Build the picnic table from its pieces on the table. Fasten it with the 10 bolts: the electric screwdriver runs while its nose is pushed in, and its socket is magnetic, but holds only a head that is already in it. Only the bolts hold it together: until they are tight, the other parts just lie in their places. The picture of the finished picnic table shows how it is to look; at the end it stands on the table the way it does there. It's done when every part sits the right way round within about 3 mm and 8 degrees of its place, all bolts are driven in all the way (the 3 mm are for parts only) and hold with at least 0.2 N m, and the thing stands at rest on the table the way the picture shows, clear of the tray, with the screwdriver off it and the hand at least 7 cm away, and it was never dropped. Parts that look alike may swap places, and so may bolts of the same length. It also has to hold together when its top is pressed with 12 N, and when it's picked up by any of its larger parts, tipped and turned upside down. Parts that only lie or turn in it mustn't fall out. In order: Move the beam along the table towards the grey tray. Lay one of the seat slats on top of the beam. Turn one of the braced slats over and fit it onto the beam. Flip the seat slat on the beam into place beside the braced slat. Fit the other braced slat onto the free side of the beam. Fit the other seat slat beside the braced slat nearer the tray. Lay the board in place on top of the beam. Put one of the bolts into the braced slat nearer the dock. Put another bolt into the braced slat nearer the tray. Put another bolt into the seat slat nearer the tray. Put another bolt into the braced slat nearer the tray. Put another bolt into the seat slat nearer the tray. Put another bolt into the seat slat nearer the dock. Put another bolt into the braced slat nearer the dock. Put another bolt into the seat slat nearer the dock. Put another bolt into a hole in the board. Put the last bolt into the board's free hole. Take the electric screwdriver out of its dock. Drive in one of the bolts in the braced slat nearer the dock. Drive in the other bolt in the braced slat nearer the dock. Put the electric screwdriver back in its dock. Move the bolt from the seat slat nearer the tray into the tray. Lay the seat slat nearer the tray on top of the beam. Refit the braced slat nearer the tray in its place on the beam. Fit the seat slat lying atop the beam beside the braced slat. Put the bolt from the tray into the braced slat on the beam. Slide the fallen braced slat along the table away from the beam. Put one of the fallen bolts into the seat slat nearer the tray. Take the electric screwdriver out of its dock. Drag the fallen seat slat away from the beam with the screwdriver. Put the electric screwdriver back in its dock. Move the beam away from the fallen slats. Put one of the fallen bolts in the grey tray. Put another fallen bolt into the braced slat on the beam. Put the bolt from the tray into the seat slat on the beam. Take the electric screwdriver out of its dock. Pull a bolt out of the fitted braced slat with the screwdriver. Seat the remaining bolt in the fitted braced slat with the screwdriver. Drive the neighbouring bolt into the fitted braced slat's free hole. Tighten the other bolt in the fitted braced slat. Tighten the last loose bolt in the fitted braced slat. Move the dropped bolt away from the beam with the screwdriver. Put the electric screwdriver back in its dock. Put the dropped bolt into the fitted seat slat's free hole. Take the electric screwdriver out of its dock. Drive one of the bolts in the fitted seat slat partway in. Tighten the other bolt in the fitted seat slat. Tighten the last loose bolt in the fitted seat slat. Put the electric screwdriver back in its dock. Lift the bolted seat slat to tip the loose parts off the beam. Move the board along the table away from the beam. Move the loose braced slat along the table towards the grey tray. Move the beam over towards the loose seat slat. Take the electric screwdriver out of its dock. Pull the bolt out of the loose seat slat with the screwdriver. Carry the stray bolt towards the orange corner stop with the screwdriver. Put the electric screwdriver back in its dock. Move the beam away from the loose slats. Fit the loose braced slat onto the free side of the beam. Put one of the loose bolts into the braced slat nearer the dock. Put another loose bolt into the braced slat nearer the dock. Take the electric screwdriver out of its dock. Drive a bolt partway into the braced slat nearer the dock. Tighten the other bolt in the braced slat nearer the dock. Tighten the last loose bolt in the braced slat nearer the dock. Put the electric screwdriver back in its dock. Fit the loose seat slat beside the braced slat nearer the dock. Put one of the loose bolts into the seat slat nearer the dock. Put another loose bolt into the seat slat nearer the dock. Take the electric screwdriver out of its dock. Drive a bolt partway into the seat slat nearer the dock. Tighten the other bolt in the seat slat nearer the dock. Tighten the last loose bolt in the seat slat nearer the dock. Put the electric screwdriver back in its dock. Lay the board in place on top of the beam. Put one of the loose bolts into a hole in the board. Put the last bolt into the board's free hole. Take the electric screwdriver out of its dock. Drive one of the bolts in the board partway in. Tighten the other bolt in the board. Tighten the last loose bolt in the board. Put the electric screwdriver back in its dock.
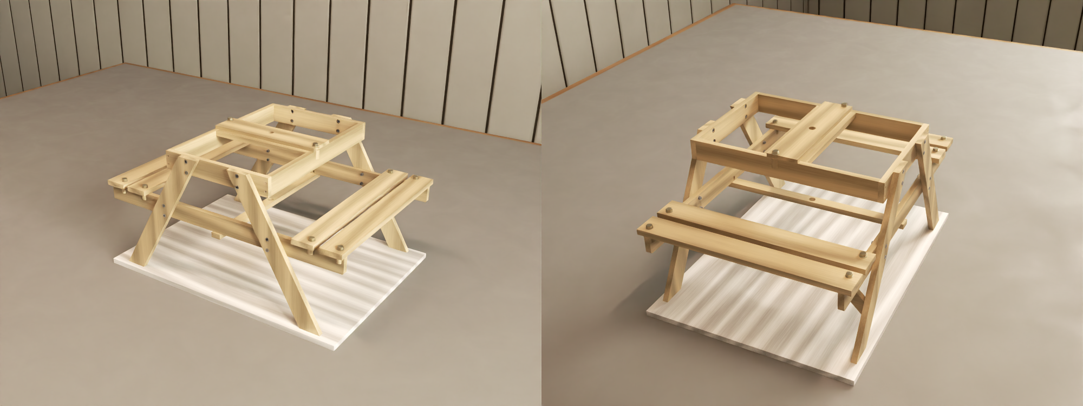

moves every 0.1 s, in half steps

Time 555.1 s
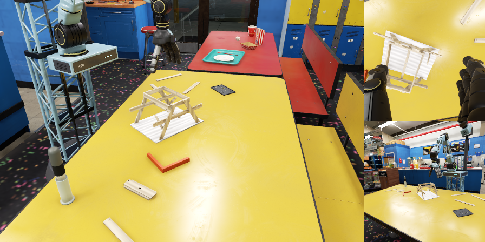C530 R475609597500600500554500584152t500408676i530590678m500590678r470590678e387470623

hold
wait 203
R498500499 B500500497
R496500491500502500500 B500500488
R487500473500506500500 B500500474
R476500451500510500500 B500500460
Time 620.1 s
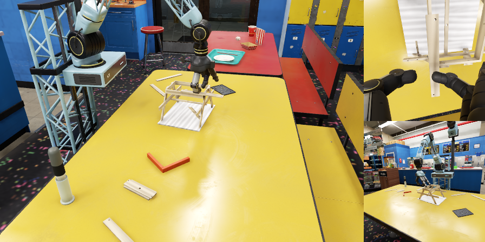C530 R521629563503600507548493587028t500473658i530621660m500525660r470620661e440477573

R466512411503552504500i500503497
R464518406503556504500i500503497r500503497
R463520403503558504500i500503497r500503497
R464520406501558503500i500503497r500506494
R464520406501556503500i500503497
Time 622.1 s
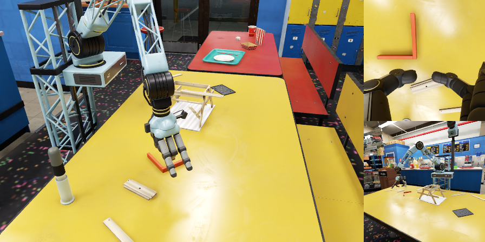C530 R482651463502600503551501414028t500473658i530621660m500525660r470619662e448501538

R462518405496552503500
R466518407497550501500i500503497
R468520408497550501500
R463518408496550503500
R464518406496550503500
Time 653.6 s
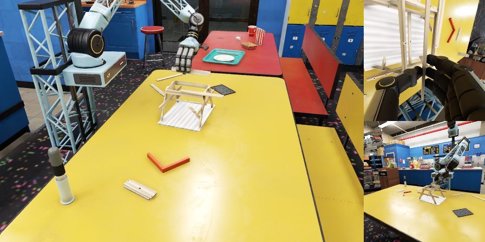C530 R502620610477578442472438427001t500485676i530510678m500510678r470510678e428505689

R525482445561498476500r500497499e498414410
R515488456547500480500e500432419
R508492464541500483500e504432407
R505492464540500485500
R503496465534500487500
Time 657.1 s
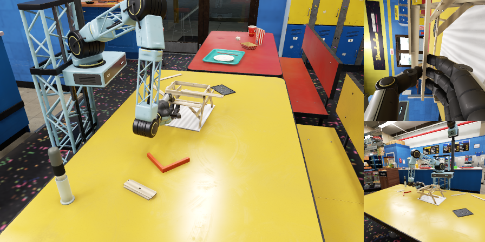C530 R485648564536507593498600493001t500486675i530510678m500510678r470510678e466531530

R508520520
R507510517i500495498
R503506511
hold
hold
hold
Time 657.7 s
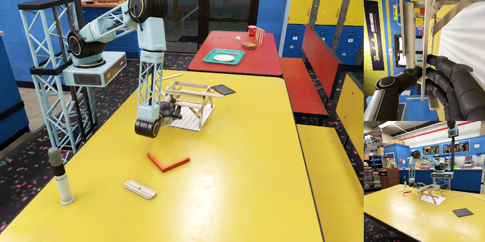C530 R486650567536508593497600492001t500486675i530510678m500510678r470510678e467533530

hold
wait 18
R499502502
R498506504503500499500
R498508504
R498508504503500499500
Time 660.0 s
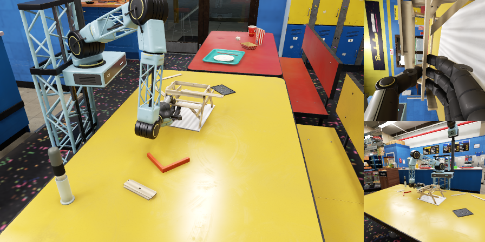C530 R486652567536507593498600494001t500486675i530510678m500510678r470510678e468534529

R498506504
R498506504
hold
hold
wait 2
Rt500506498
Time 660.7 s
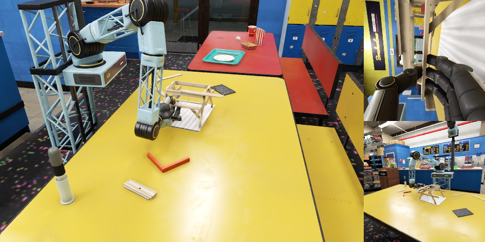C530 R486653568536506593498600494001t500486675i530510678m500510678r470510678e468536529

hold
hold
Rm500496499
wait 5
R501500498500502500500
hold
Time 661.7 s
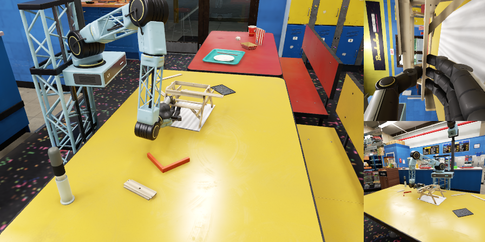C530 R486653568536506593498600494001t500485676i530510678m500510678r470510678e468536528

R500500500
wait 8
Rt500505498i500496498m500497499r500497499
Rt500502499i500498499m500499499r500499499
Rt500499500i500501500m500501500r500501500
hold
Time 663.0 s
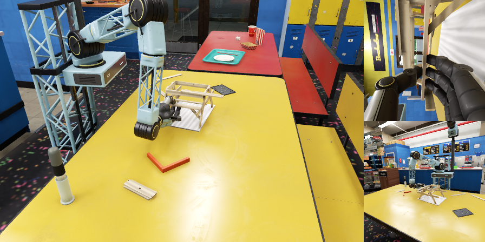C530 R486653568537506593498600494003t500484676i530511678m500511678r470511678e468536528

Rt500499500i500501500m500501500r500501500
Rt500499500i500501500m500501500r500501500
Rt500497500i500503500m500503500r500503500
Rt500494500i500508500m500508500r500507500
Rr500507500
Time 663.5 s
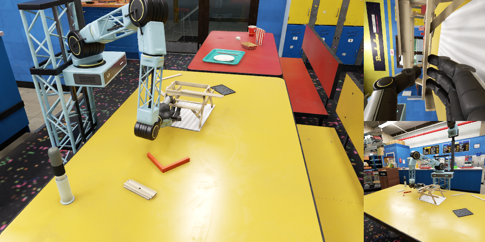C530 R486653568537506593498600494012t500480676i530516678m500516678r470516678e468536528

Rt500497500
hold
hold
hold
R497500494
R494500486
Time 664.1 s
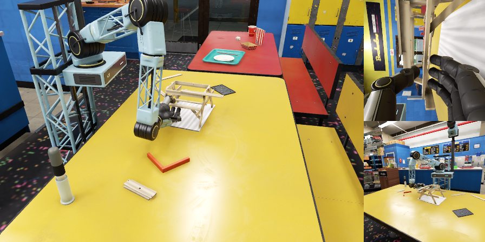C530 R486653567537506593498600494018t500478676i530520678m500520678r470519678e467536528

R490500472
R487498461
R484486458
R485472460
R487454466e458460482
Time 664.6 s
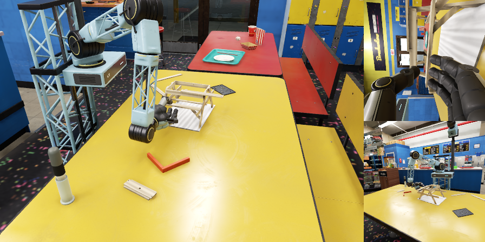C530 R482648557537506593498600494018t500478676i530520678m500520678r470519678e463534524

R489442469e447448481
R490450476
R493468487
R498484495
hold
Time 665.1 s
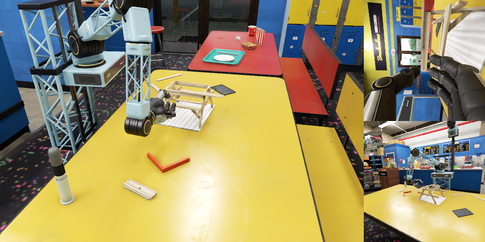C530 R480639553537507593498600494018t500478676i530520678m500520678r470519678e455524523

hold
hold
hold
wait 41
R502500501499500497500t500497500i500503500m500503500r500503500
R504498500497500489500
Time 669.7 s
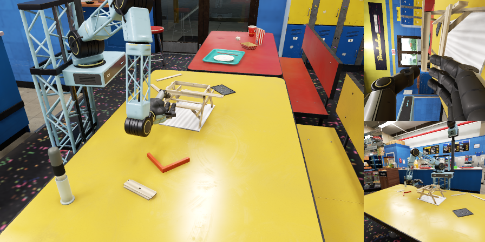C530 R480639552537506593499600494019t500478676i530520678m500520678r470520678e455524523

R509494500492498477500r500503500
R518490500487498466500
R525488500482498454500
R530486500477498445500
R532486499477498440500
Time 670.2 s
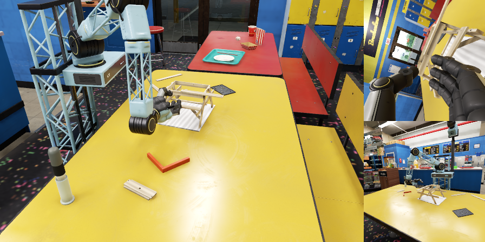C530 R486636552537506593534592481024t500476676i530522678m500522678r470523678e451522521

R534488500478498439500e486496492
R534490500477500438500
R533490502477500438500
R531490501476498439500
R531492501477498440500
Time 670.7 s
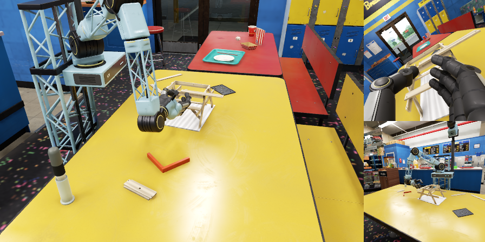C530 R495633553538504592578552465024t500476676i530522678m500522678r470523678e447521518

R533494502477498440500e491504491
R531496501476500439500
R530496500477500438500
R531496501477498438500
R534496500476498439500e497510489
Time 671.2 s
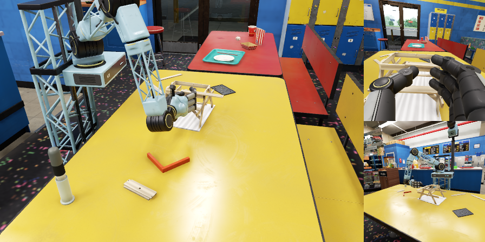C530 R503632553538502592592492462024t500476676i530522678m500522678r470523678e444523515

R533496502477500440500
R531498501477500440500
R532500499477498438500
R534500500477498438500e497516489
R534500500476500439500
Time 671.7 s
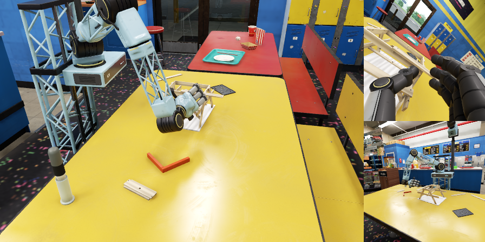C530 R512632553537500593571435472024t500476676i530522678m500522678r470523678e443527511

R533500502476500439500
R532500499476498439500
R532504499477498440500
R532506499479500441500e500524487
R530510503480500448500
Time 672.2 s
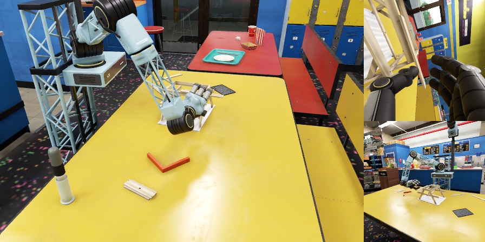C530 R521633553535499594529405489024t500476676i530523678m500522678r470523678e442533507

R525516509483500459500
R518520514490500472500
R512520516494500486500
R508514518
R508506515498500499500
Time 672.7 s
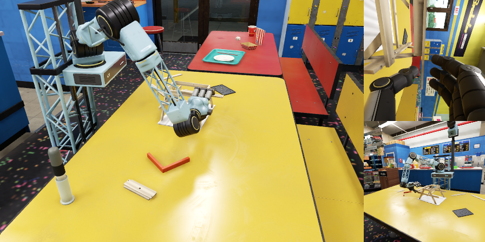C530 R526637557535500594501400499024t500476676i530523678m500522678r470523678e443539506

R504502509
hold
R499498502
hold
hold
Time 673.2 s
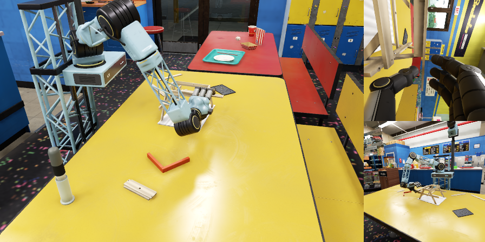C530 R527637558535500594500400500024t500476676i530523678m500522678r470523678e444538506

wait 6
R502500505
R505500512
R508500520500502500500
R511502526
R511502526
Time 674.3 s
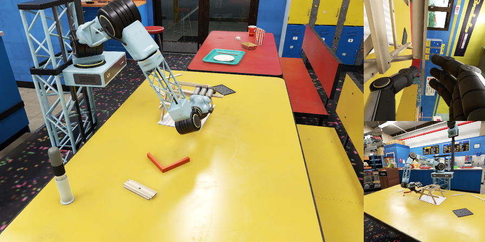C530 R528638562535500594500400500024t500476676i530523678m500522678r470523678e445538507

R509500521
R505498512
hold
hold
Rt500502500i500498500m500497500r500498500
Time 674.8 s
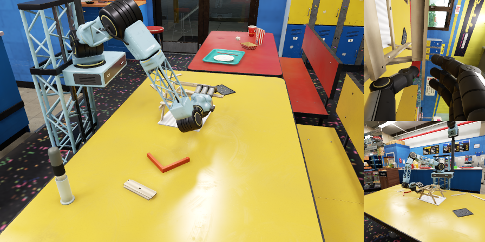C530 R530638565536500593500400500024t500476676i530523678m500522678r470523678e446538508

Rt500505500i500495500m500494500r500495500
Rt500505500i500495500
Rt500505500i500495500m500494500r500495500
Rt500505500i500495500m500494500r500495500
Rt500505500i500495500m500494500r500495500
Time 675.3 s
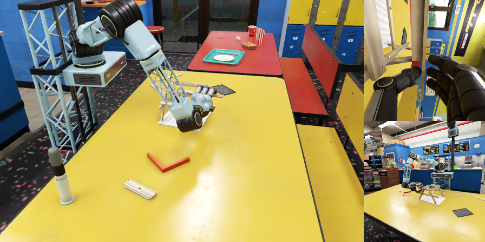C530 R530638565536500593500400500009t500482676i530516678m500514679r470516678e446538508

Rt500505500i500495500m500494500r500495500
Rt500505500i500494500m500494500r500495500
Rt500501500i500494500r500495500
Ri500495500m500499499r500495500
Rt500505498i500499499m500496498r500499499
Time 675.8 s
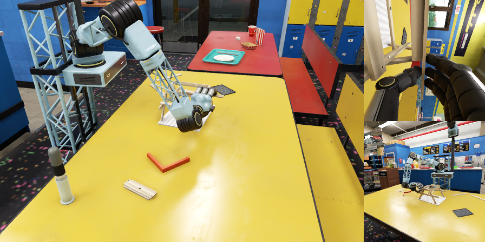C530 R530637565536500593500400500003t500483677i530510679m500510679r470510679e446538508

Rt500510496i500498498m500495497r500498498
Rt500514494i500496497m500493497r500497498
Ri500495497r500495498
Rm500492497
hold
Ri500495498
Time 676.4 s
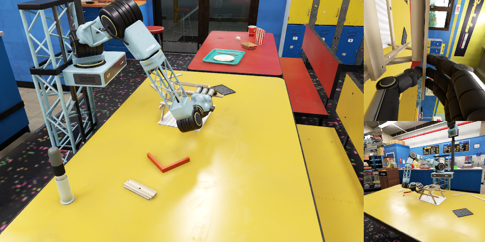C530 R530638565536500593500400500001t500486676i530510678m500510678r470510678e446538508

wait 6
Rm500493497
R499498497t500510496i500496499m500493498r500496498
R498494495e503494504
R492484485t500509496m500494498
R487476473503500504500
R479472464506500514500r500497499
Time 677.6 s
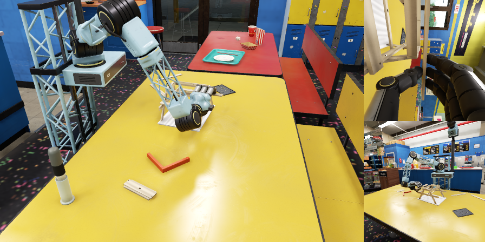C530 R528634561536500593502400499001t500486676i530510678m500510679r470510678e444536508

R472474463511500526500t500509497
R468476476518502543500
R464480487523502558500t500508497e495464518
R463480494526502566500i500497499
R461484497526502571500
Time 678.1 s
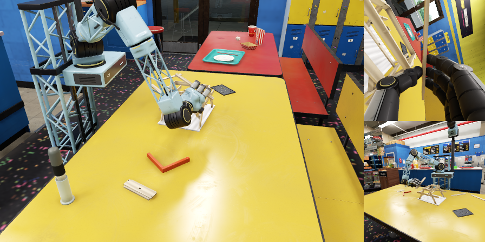C530 R518628555538501593550415480001t500486676i530510678m500510679r470511678e441527511

R461488497528502571500
R460492499528502571500
R461496502529502572500e507474522
R461496502529502572500
R462502500527502573500
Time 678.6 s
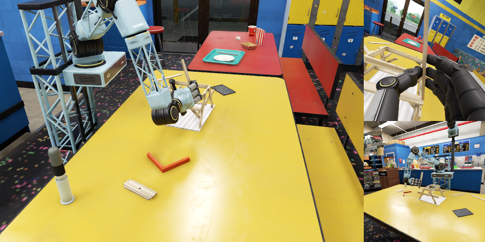C530 R507626555539503592589473463001t500486676i530510678m500510679r470511678e442519516

R460506499527502573500
R460510499528502571500
R462514500528502571500e518498514
R462520498528502571500
R463526501528502571500
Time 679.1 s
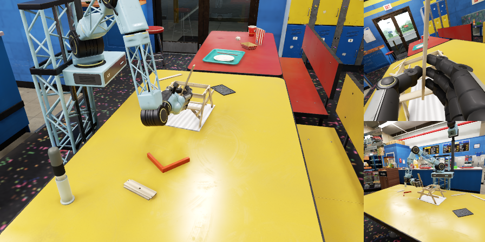C530 R498629554539506592584538462001t500486676i530510678m500510679r470511678e445517520

R463532501527502573500
R463536501527502573500
R462538503528502571500e531528505
R462542500528504571500
R465542502525502568500
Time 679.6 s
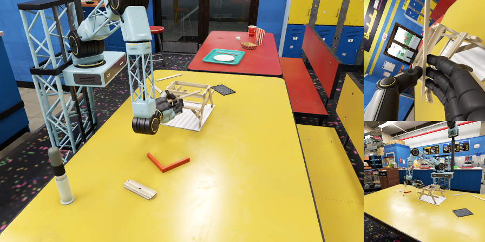C530 R487641554537508593531593480001t500486676i530510678m500510679r470511678e451523520

R469540504523502562500
R480536508518502551500
R488530514512500536500
R495522518508500520500e522520510
R503516520
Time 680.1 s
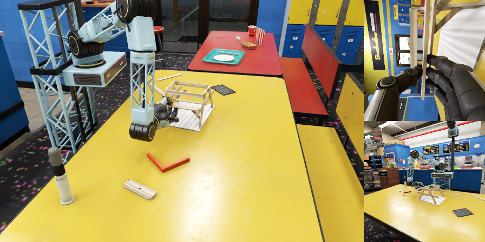C530 R482648557535508593497600492001t500486676i530510678m500510679r470511678e458531521

R507510517
R505506512
hold
Ri500496498
hold
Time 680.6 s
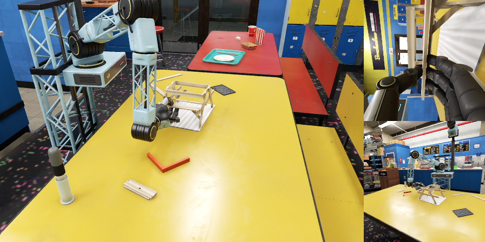C530 R484650560535508593497600493001t500486676i530510678m500510679r470511678e459532522

hold
hold
R500500500
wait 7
R499504502
R499506502m500495498
R499508502499500502500
R499508502
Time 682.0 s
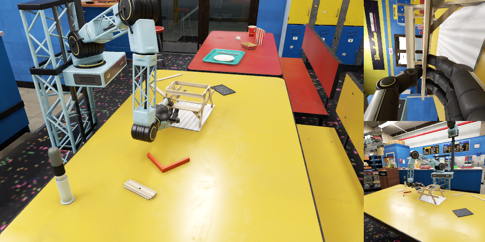C530 R483651560535508593497600492001t500486676i530510678m500510679r470511678e459533522

R501506503
R501506503502502501500m500494498
hold
R499502502500500500500
hold
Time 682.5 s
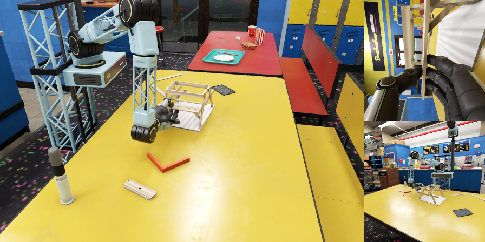C530 R483653560536508593496600493001t500486676i530510678m500510679r470511678e460534521

hold
Ri500497499
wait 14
Rt500504498i500498499m500497499r500498499
Rt500499500i500499500m500499500r500499500
Ri500501500m500501500r500501500
hold
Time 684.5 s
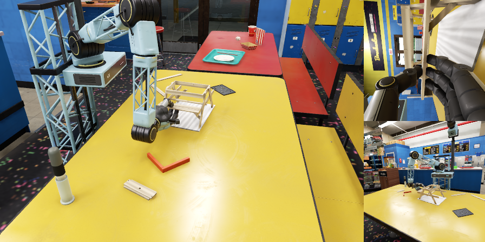C530 R483653560535508593496600493003t500484676i530511678m500511679r470511678e460534521

Rt500499500i500502500m500502500r500502500
Rr500502500
Rt500495500i500505500m500505500r500505500
Rt500494500i500507500m500508499r500507500
hold
hold
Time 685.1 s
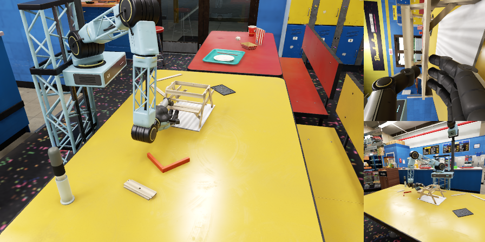C530 R483653560535508593496600493016t500479676i530518678m500518678r470518678e460534521

hold
hold
R497500496
R495500488
R492500477m500499500
R486500467
